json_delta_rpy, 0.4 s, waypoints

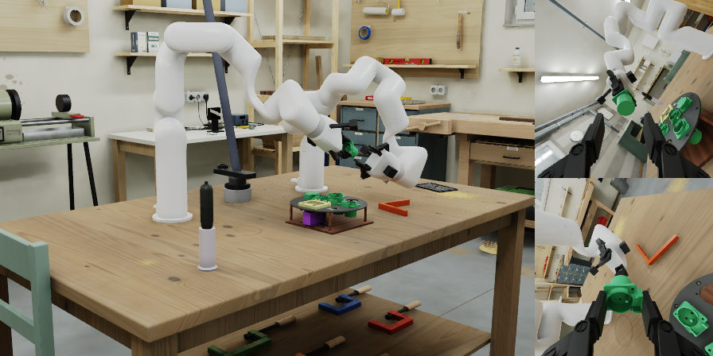R 410 85 227, 3 88 -48, 47 -43 -77, 46. L 400 215 181, -6 -92 39, -45 -32 -83, 52. Camera 1681 -1496 498, -70 69 -18, 70 71 0

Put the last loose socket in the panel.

{"right": {"position": {"x": 18.1, "y": -11.8, "z": -17.5}, "rotation": {"roll": -17.3, "pitch": 4.3, "yaw": -8.0}, "grip": 0.41}, "left": {"position": {"x": -5.3, "y": 101.3, "z": -22.0}, "rotation": {"roll": 11.4, "pitch": -22.9, "yaw": -15.1}, "grip": 0.11}}
